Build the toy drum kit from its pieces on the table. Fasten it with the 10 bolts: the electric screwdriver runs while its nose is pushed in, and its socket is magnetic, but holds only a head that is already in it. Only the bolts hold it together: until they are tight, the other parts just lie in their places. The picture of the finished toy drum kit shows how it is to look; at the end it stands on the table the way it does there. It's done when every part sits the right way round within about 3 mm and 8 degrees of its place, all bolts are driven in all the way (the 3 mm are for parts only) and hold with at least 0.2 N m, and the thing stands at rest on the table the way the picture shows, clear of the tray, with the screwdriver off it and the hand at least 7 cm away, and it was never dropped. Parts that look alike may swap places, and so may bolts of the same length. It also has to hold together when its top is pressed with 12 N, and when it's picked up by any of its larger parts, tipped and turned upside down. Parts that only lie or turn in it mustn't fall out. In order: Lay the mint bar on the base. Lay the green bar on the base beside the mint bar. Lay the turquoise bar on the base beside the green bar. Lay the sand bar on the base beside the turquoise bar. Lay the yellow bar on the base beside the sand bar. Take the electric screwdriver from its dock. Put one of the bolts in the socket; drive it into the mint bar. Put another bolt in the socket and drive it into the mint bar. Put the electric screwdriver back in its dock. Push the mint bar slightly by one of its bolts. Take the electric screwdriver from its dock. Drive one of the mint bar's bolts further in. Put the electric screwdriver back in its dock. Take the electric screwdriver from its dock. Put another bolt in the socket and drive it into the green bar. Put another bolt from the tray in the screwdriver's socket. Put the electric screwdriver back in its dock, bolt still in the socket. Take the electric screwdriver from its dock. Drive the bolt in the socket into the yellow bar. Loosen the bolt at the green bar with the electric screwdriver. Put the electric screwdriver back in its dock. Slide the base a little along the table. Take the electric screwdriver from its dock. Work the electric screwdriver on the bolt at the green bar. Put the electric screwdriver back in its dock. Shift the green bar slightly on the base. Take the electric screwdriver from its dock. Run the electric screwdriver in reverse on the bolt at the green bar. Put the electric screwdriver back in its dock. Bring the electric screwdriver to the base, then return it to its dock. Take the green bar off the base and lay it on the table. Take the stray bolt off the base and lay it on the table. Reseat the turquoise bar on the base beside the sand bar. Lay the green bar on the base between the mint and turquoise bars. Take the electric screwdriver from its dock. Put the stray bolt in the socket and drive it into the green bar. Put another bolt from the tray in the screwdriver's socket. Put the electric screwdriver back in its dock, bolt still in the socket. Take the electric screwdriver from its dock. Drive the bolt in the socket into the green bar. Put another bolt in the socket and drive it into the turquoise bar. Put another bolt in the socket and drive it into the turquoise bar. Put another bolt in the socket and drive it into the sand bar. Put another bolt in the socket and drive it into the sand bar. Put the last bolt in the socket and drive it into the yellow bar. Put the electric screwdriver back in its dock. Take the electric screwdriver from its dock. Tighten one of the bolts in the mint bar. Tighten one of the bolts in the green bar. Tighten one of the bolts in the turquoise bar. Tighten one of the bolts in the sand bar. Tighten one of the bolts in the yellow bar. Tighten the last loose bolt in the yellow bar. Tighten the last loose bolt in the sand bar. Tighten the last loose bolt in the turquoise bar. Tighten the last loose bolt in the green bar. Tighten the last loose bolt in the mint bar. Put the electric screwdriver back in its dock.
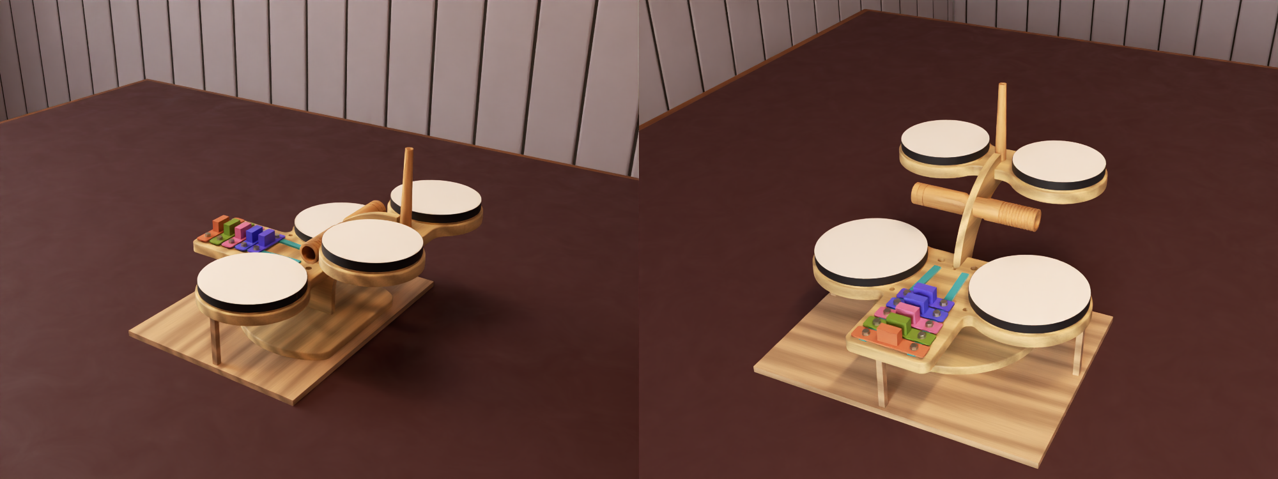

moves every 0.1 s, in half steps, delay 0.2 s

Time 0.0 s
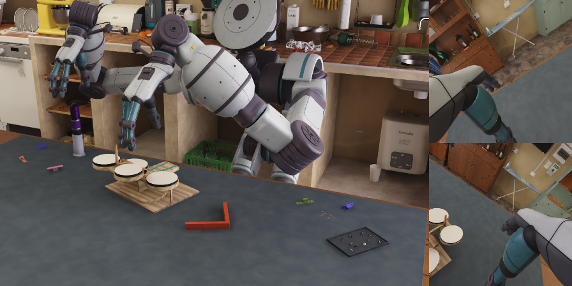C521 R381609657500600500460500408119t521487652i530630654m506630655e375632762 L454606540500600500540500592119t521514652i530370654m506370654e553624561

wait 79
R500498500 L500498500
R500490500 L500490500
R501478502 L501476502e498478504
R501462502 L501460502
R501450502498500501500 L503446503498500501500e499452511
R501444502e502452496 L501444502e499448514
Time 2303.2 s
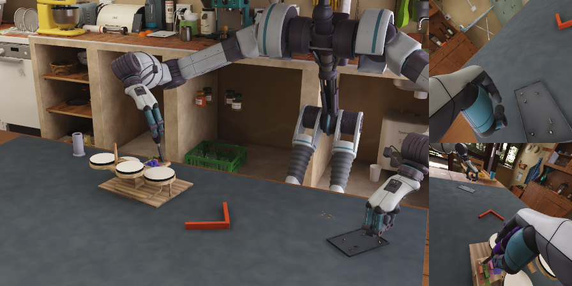C521 R447648659521598498533491406025t522535653i533580654m509580653e451630787 L609678540500600500578500562000t524456634i527428636m509446593e719626626

hold
hold
hold
Rt502527491
hold
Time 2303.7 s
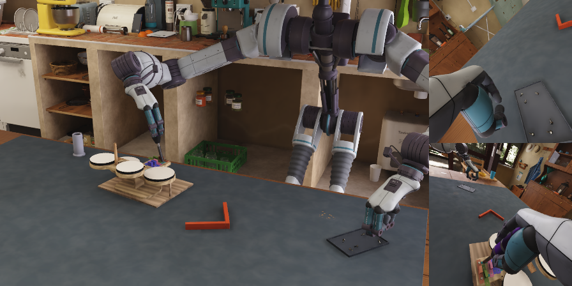C521 R447648659521598498534491406025t522535653i533580654m509580653e451630787 L609678541500600500578500562000t524456634i527428636m509446593e719626626

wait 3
R500500500497494499500
R502498499497488499500
R500498500497486499500
R500498500497488499500
R501496502497488499500
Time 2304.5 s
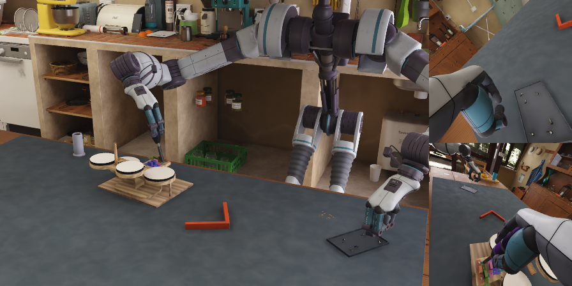C521 R447648659521598498540490409025t522535653i533580654m509580653e451631785 L609678541500600500578500563000t524456634i527428636m509446593e719626626

R501496502496486500500
R500496500496486500500
R497496499497486499500
R500494500497486499500
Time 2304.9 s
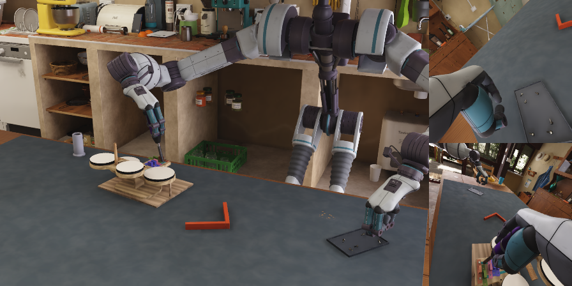C521 R447648659521598498547488413025t522535653i533580654m509580653e451632783 L609678541500600500578500563000t524456634i527428636m509446593e719626626

R500494500497486499500
R501494502497486499500
R499494503497486499500
R501494502497488502500
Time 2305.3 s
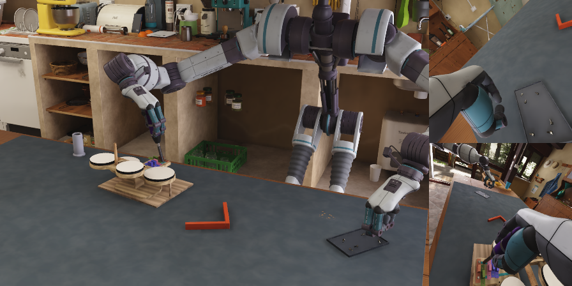C521 R447648659522598498557486419025t522535653i533580654m509580653e451633780 L609678540500600500578500563000t524456634i527428636m509446593e719626626

R498494501498488501500
R500494500497486499500
R500494500497486499500
R500494500497486499500t501526492
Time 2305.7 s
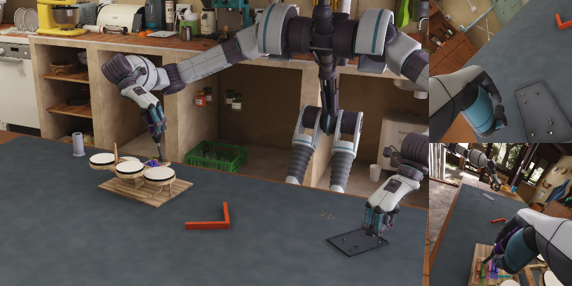C521 R447648659521598498563485424025t522535653i533580654m509580653e451633777 L609678540500600500578500563000t524456634i527428636m509446593e719626626

R500492500497486499500
R500492500497486499500
R500492500497486499500
R500492500497486499500i498489497m500487495
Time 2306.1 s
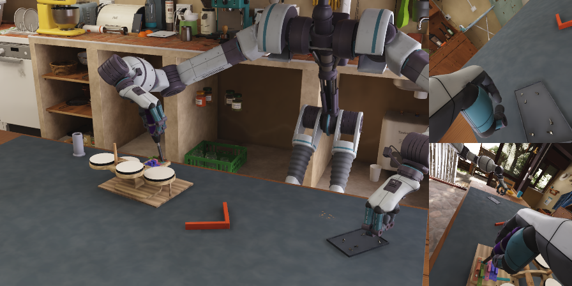C521 R447648659522598498571483431025t522535653i533580654m509580653e451634773 L609678540500600500578500563000t524456634i527428636m509446593e719626626

R501492502497488499500
R500492500498492501500t501525492
hold
hold
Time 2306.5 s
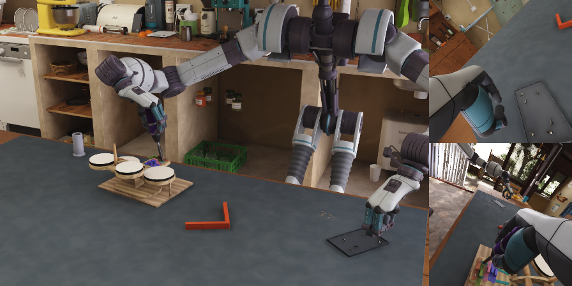C521 R447647659522598498576481438025t522535653i533580654m509581653e451634770 L609678540500600500578500563000t524456634i527428636m509446593e719626626

Rt501524493
Rm500487495
Ri499489497
Rt501524493i499490497m499488495
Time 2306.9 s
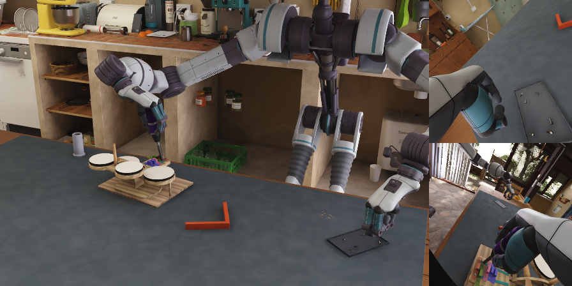C521 R447647659522598498577482439025t522535653i533580654m509580653e451634770 L609678540500600500578500562000t524456634i527428636m509446593e719626626

Rm499488495
Rt501523493
R501496502t501522493
R503502501i498491497
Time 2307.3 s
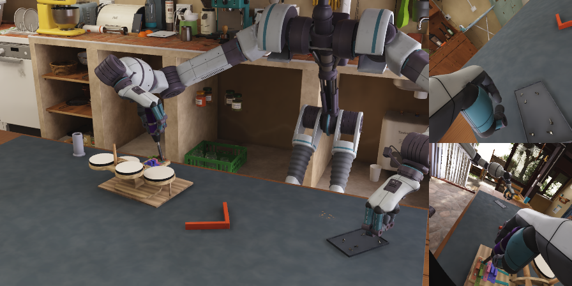C521 R447647659522598498577482439025t522535653i534579654m509580653e451634770 L609678540500600500578500562000t524456634i527428636m509446593e719626626

R503504501
R502504499t501523493
R502504499t501524493i498490497
hold
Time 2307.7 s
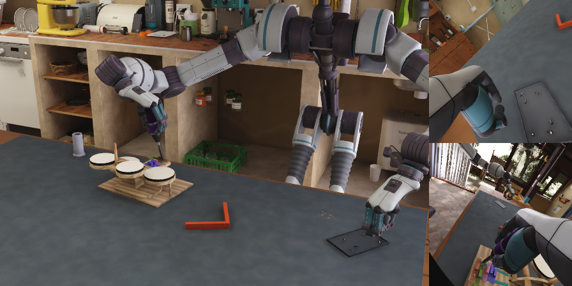C521 R447647659522598498577482439025t522535653i533580654m509580653e451635770 L609678541500600500578500562000t524456634i527428636m509446593e719626626

Rt501525492m500487495
hold
hold
Ri499489497
R500502500
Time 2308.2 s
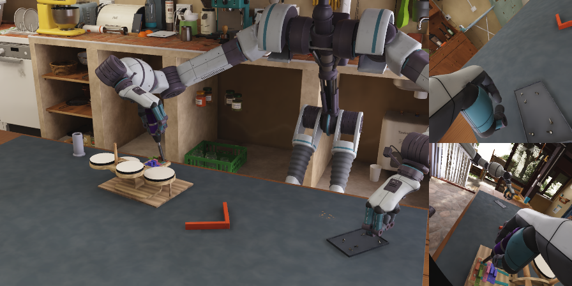C521 R447647659522598498577482439025t522535653i533580654m509580653e451635770 L609678541500600500578500562000t524456634i527428636m509446593e719626626

hold
hold
hold
R500500500t501524493i498490497
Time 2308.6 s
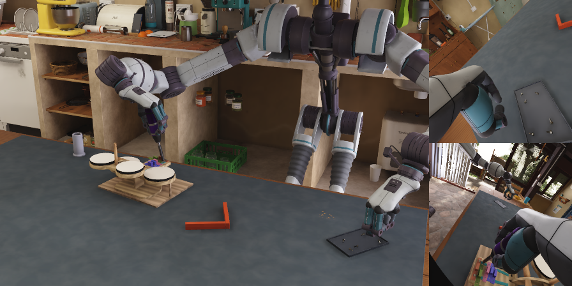C521 R447647659522598498577482439025t522535653i534579654m509580653e451635770 L609678541500600500578500562000t524456634i527428636m509446593e719626626

R500500500500506500500
R498500501502510499500m499488495
R499498503500500500500
R500498500497490499500
R502498499500500500500
R502496499503512501500
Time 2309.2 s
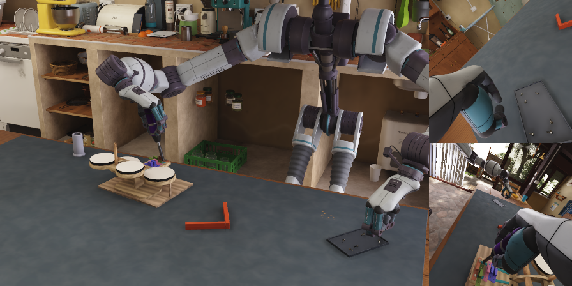C521 R447647660522598498576482438025t522535653i534579654m509580653e451635771 L609678541500600500578500563000t524456634i527428636m509446593e719626626

R500496500500502500500
R500496500497490499500
R499496498500498500500
R499494498503510501500
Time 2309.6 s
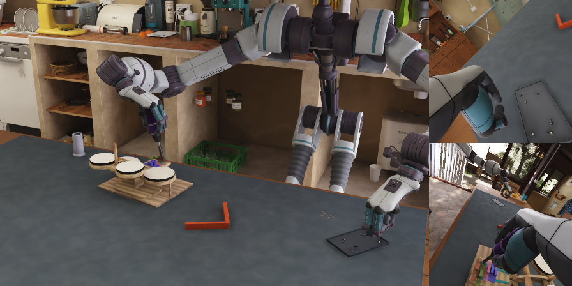C521 R447647659522597498576481438025t522535653i534579654m508580653e451635771 L609678541500600500578500563000t524456634i527428636m509446593e719626626

R498494501500504500500
R499494503497494499500
R500498500500498500500
R499498498503508501500
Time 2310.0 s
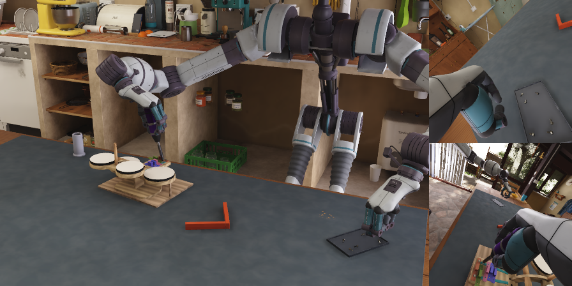C521 R447646659522597498575481437025t522535653i534579654m508580653e451635771 L609678541500600500578500563000t524456634i527428636m509446593e719626626

R500498500501506502500
R500494504498498501500
hold
Rt502524492
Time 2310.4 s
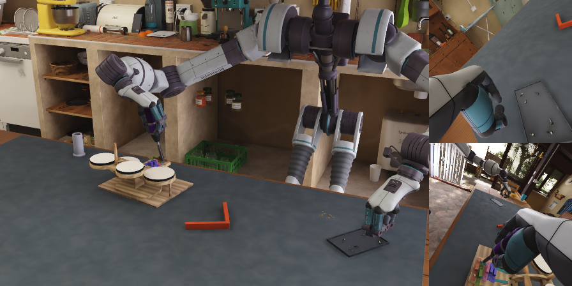C521 R447647659521598498574482435025t522535653i534579654m508580653e451634772 L609678540500600500578500562000t524456634i527428636m509446593e719626626

hold
hold
hold
Rt502525492m500487495
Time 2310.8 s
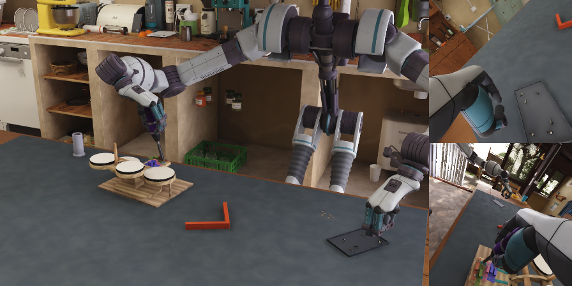C521 R447646660522598498575482436025t522535653i534579654m509580653e451634772 L609678541500600500578500563000t524456634i527428636m509446593e719626626

Ri498489497
hold
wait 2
R500496500502508499500
R500494500503518498500
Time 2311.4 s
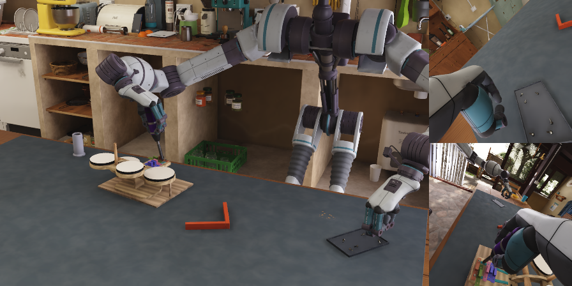C521 R447646660522598498575482436025t522535653i534579654m509580653e451634772 L609678541500600500578500562000t524456634i527428636m509446593e719626626

R498490501506534499500t502524493m500488495e499484543
R497486502509550499500
R497484502509558499500
R497486502509560499500i498490497
